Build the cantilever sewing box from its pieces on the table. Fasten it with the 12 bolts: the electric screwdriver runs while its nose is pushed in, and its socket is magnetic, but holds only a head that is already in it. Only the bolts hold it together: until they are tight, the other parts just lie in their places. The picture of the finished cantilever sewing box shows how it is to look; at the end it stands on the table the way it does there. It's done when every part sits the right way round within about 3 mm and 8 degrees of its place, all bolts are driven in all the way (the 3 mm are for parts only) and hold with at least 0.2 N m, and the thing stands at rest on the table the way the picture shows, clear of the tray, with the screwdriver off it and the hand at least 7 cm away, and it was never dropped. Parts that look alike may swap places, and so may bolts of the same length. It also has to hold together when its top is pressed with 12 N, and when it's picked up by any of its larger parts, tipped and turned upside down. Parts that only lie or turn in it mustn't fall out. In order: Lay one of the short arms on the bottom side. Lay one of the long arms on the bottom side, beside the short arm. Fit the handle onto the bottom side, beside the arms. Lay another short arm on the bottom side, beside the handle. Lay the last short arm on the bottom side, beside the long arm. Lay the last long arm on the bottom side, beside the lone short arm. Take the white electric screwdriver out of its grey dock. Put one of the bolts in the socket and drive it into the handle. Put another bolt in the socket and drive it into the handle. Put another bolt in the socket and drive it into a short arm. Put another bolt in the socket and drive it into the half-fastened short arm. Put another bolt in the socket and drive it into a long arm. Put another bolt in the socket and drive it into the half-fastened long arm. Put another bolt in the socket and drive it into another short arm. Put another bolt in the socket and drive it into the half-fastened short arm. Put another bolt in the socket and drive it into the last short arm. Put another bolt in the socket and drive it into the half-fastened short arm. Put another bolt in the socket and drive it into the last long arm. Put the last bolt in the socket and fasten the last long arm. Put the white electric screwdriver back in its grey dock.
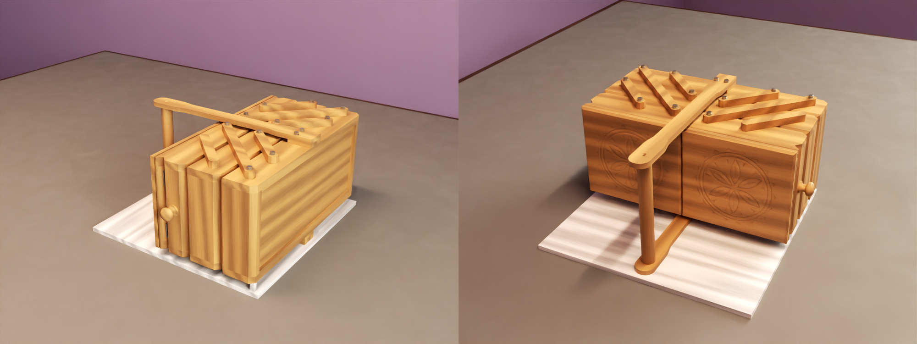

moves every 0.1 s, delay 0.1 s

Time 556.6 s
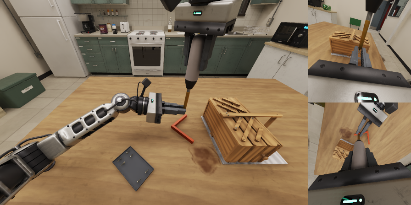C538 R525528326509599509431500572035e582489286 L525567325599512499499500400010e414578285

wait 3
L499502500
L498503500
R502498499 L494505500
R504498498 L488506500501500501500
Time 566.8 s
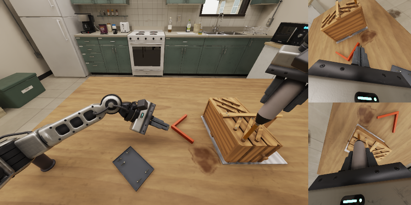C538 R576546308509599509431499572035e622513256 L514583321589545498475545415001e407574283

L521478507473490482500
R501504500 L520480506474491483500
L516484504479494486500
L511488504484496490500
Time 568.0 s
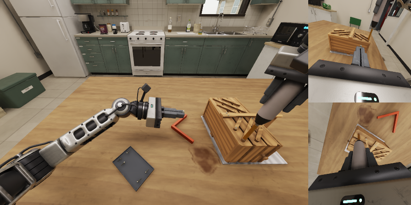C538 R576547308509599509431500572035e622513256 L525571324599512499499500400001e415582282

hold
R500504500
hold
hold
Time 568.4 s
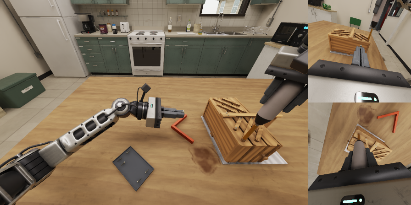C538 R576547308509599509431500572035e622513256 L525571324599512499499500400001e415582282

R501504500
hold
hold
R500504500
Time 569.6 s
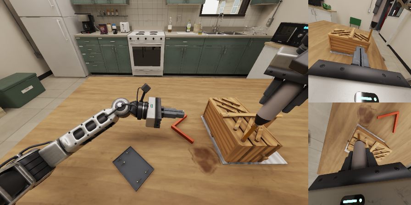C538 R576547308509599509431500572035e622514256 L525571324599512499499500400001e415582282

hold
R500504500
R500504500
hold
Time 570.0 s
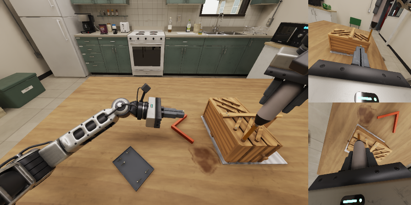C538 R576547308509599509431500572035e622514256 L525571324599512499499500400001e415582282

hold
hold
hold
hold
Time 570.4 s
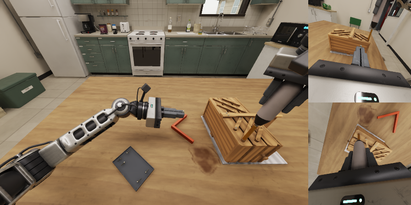C538 R576547308509599509431500572035e622514256 L525571324599512499499500400001e415582282

hold
hold
hold
hold
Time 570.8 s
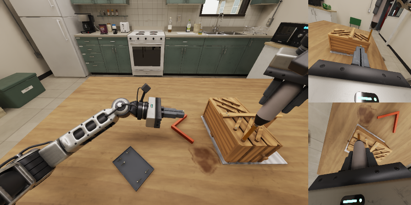C538 R576547308509599509431500572035e622514256 L525571324599512499499500400001e415582282

hold
hold
hold
R501503500
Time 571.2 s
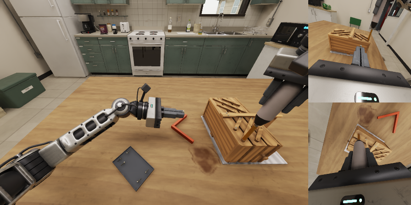C538 R576547308509599509430500571035e622514256 L525571324599512499499500400001e415582282

hold
hold
hold
hold
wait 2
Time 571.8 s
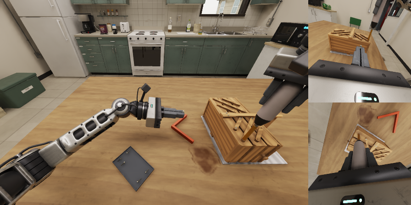C538 R576547308509599509430500572035e622514256 L525571324599512499499500400001e415582282

hold
R501502500
R501500500
R500498500
R500496500e499494500
R499493500
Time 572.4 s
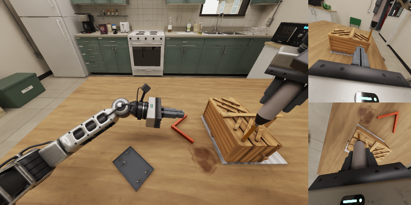C538 R576547307509599509430500572035e622513256 L525572324599512499499500400001e415583281

R496486501500500499500 L500500500
R490480503
R482477507
R474476510
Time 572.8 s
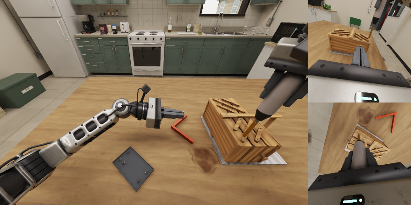C538 R572540309509599509431500572035e619508260 L525572324599512499499500400001e415583281

R466476512e477475522
R461479514
R457484516
R455489517e467479526
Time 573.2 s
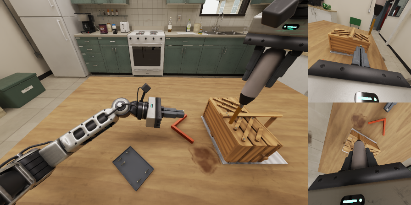C538 R556531315510599508431501572035e607497271 L525571324599512499499500400001e415582282

R454493517 L500500500
R455494517
R456495516
R461495514e466490517
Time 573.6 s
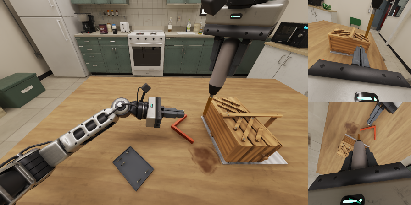C538 R536529322510599508431501572035e591491281 L525571324599512499499500400001e415582281

R469496511
R478498508
R488499505
R495499502
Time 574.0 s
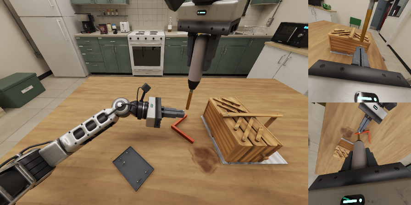C538 R526528325510599509431500572035e582489285 L525571324599512499499500400001e415582282

hold
hold
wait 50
L501499500
L502498501
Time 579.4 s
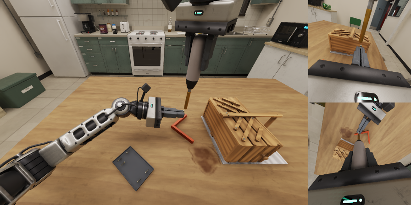C538 R526528326510599509431500572035e582489286 L525571324599512499499500400001e415582282

L502497502
L503496502
L502495501
L501494500
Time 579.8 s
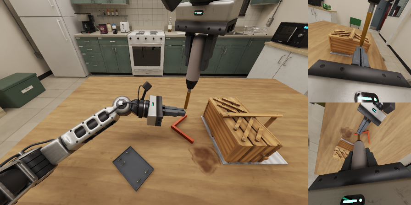C538 R526528326510599509431500572035e582489286 L526569325599512499499500400001e416581283

L500494500
R499499500 L500493500
L500492500
L501492500
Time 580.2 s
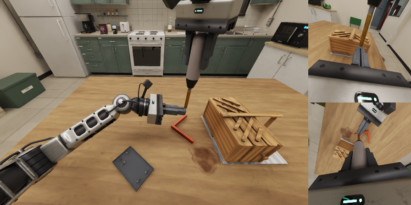C538 R526527326510599509431500572035e582489285 L526568325599513499499500400001e416580284

L501493500
hold
R500503500500500501500 L500497500
L500499499
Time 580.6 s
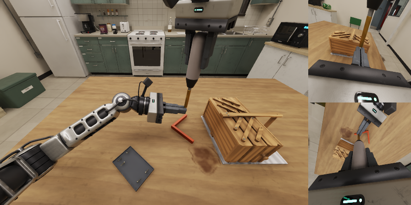C538 R526527326510599509430500572035e582489285 L526567325599513499499500400001e416580284

L500500499
L500500500
L500500500
hold
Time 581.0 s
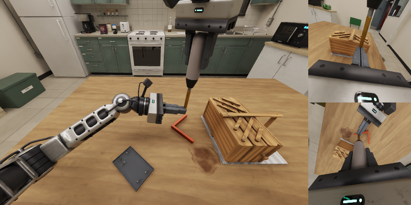C538 R526527326509599509430500572035e582489285 L526567325599512499499500400001e416580284

hold
hold
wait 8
L500499500500500499514
L500499500500500499508
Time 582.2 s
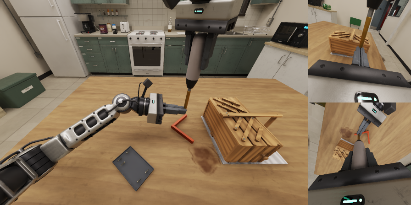C538 R526528326509599509430500572035e582489286 L526567325599512499499500400015e416580284

hold
hold
hold
hold
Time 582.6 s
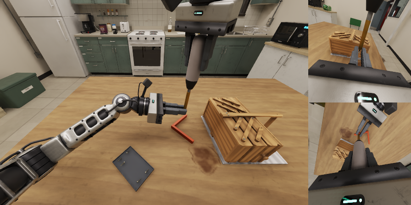C538 R526528326509599509430500572035e582489286 L526567325599511499499500400010e416580284

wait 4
L500502500
L499503500
L496504500
R502498499 L490505499499500502500
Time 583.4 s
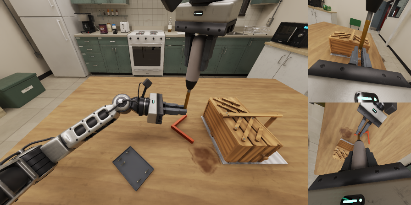C538 R526528326509599509430500572035e582489286 L526567325599511499499500400010e416581283

R504498499 L484506498499500503500
R511499499 L478508496497499507500
R520500498 L473512494494499512500
R532501497e525504488 L470518490491497518500
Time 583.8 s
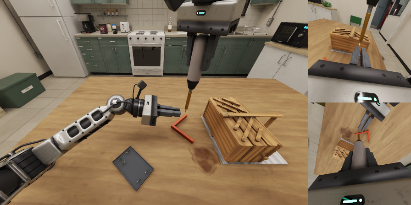C538 R529528325509599509430500572035e586490284 L518571323598519499500496400007e407577281

R541501496 L468524486488496523500
R547502496 L466528484487494526500
R550503495 L464531484487493528500
R552503495 L463532483487491530500
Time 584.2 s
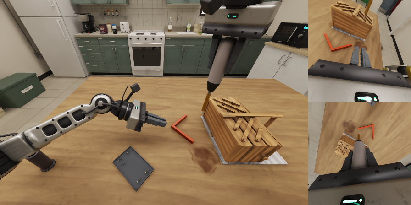C538 R547530324509599509430500572035e600495277 L504581318587550500511481403007e395566280

R552502495e530514476 L462531482488489530500
R552502495e526511474 L461531481489487530500
R551501496e523509472 L460530481490487530500
R550502496 L460529482492486530500
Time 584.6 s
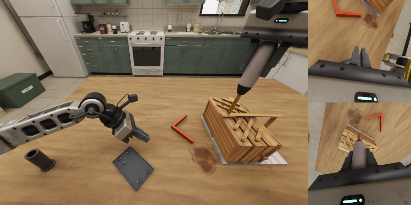C538 R569531322509599509430500572035e612501266 L488595310557582501537475411007e391558280

R550502495 L461528482493485530500
R548503495 L463527483495486528500
R544505496e513513482 L467525485497487525500
R534508497 L473523487498489520500
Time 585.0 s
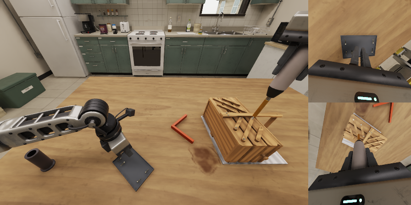C538 R592533320509599509430500572035e619508257 L470608302515599501565491425007e392557282

R523510498 L481522491499492514500
R513510499 L489520494499496508500
R505509499 L495516497499498504500
R501506500 L498510499
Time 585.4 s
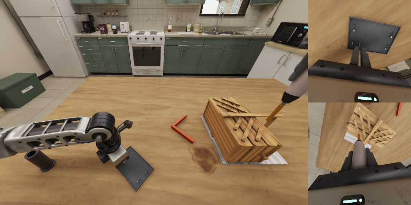C538 R599537320509599509430500572035e622511254 L464615299501600500572499430007e394560282

R500503500 L500505500
R500501500
L500500500
hold
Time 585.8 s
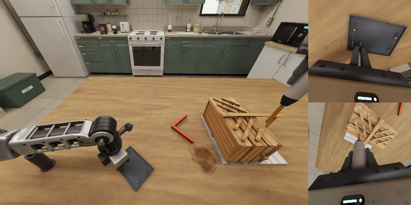C538 R600539320509599509430500572035e622512254 L464617299500600500572499431007e394560282

hold
hold
hold
hold
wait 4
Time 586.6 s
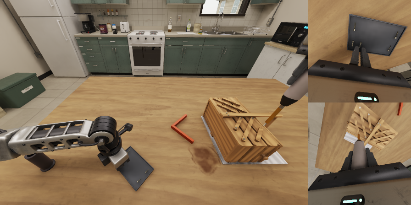C538 R599539320509599509430500572035e622512254 L464617299500600500572499431007e394560282

hold
hold
hold
hold
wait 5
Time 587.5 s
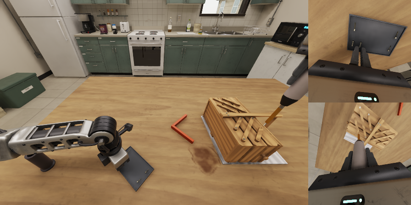C538 R599539320509599509430500572035e622512254 L464617299500600500572499431007e394560282

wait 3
R500499500 L500501500
R500500500 L501502501
R500502500 L502503502
R499504500 L502503502
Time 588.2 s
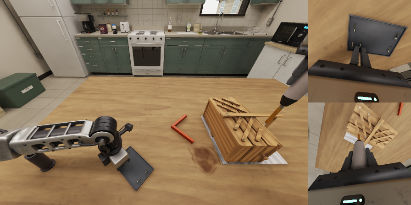C538 R600540320509599509430500572035e622512254 L465618299500600500572499431007e394561282

R499504500 L501504502
R500503499 L501504502
R500502499 L501504501
R500502499 L500504500
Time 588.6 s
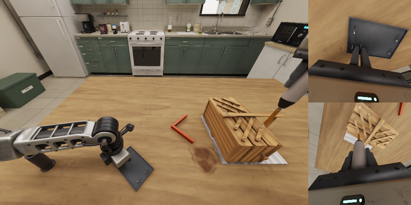C538 R599542320509599509430500572035e623513254 L465619300500600500572499431007e395561283

R499501500 L500503500
R499500500 L500502500
R499500500
L500501500500500500493
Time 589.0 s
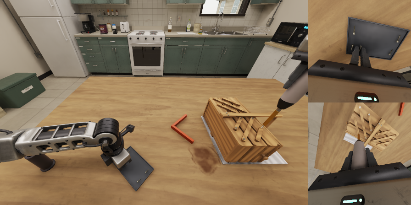C538 R599543320509599509430500572035e623513254 L465620300500600500572499431007e395562282

R500501500
R500501500
R500501500
hold
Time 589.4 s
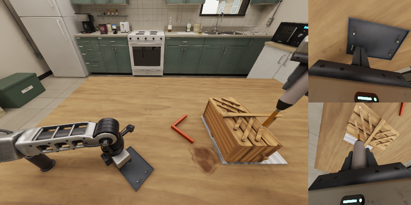C538 R599543320509599509430500572035e623514253 L465620300500600500572500431001e395562282

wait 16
R500500499
R500501500 L500499499
R500502500 L500497499
R500503500 L501493501501501499500
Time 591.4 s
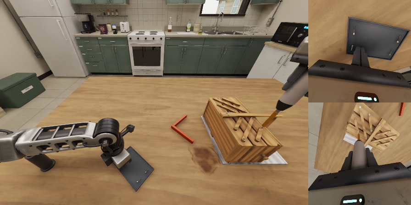C538 R599544320509599509430500572035e623514253 L465620300500600499572499431001e395562282

R500504500 L504488502501502497500
R500505500 L511483504500504493500
R500506500 L519479508500507488500
L529476511501510482500
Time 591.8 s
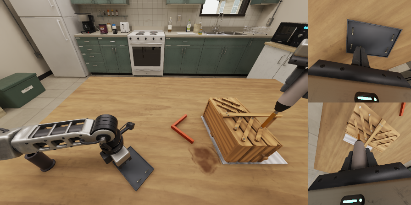C538 R599545320509599509430500572035e624515253 L469614301508600500569495428001e394560283

R501505500 L536474514503512476500e496495499
L540473515504514473500
L542471516506515471500
L543470517508514470500
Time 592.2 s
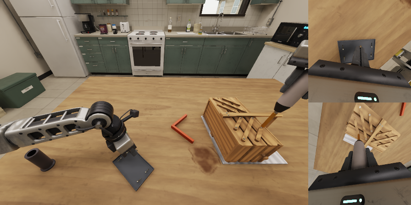C538 R599546320509599509430500572035e624515253 L484603307541591500549478416001e394559283

L543469517509513470500
L543468517510513470500
L543468517512512470500
R501505500 L541468517513509470500
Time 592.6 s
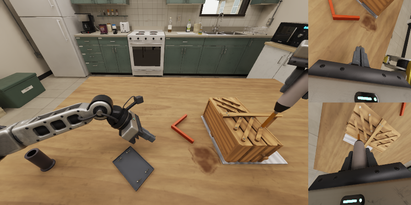C538 R599546320509599509430500572035e624515253 L502590314576565499520476405001e397565283

L539468516513507471500
L537470515513506472500
L533473514512505475500
L525478511510503481500
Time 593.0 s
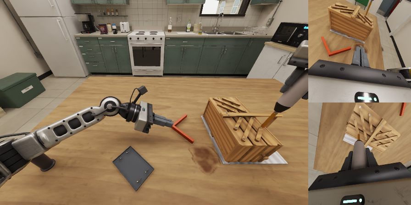C538 R599546320509599509430500572035e624515253 L520575322597525499501492400001e408576283

L517484508508502486500
L510491504505501492500
L506497501502500496500
R500505500
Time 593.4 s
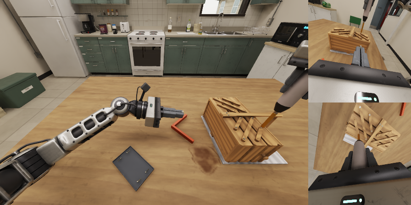C538 R599546320509599509430500572035e624515253 L524570324599512499499500400001e414581282

L501500500
hold
R501504500
hold
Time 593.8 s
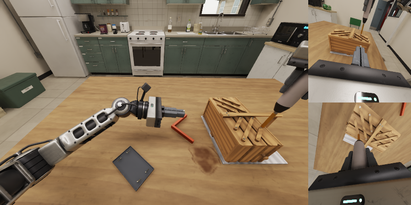C538 R599546320509599509430500572035e624515253 L525570324599511499499500400001e415581282

hold
R501505500
hold
hold
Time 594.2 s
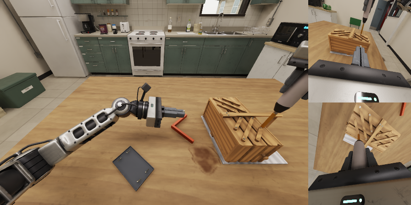C538 R599546320509599509430500572035e624515253 L525570324599511499499500400001e415581282

hold
hold
hold
hold
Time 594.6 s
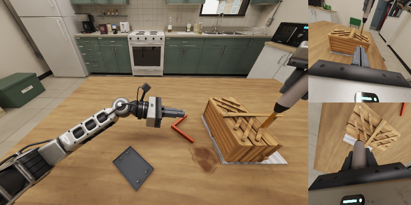C538 R599546320509599509430500572035e624515253 L525570324599511499499500400001e414581282

R500505500
hold
hold
hold
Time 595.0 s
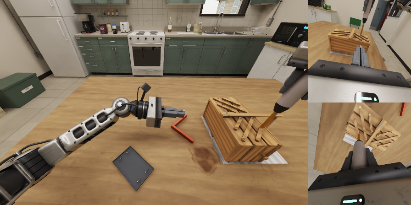C538 R599546320509599509430500572035e624515253 L525570324599511499499500400001e414581282

hold
hold
hold
hold
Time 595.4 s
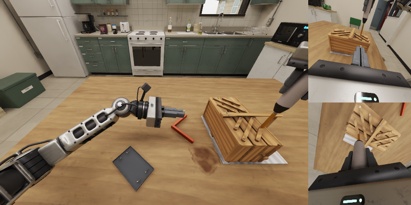C538 R599546320509599509430500572035e624515253 L525570324599511499499500400001e414581282

R501505500
hold
hold
hold
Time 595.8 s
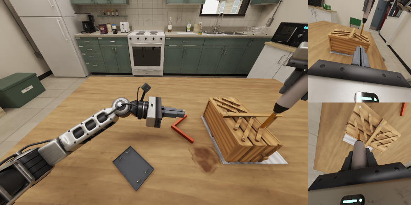C538 R599547320509599509430500572035e624515253 L525570324599511499499500400001e414581282

hold
hold
hold
hold
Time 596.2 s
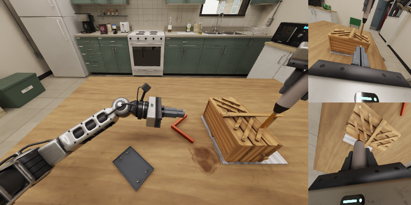C538 R599547320509599509430500572035e624515253 L525570324599511499499500400001e414581282

R500505500
hold
hold
hold
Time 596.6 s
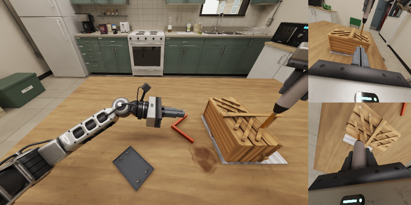C538 R599547320509599509430500572035e624515253 L525570324599511499499500400001e414581282

hold
hold
hold
hold
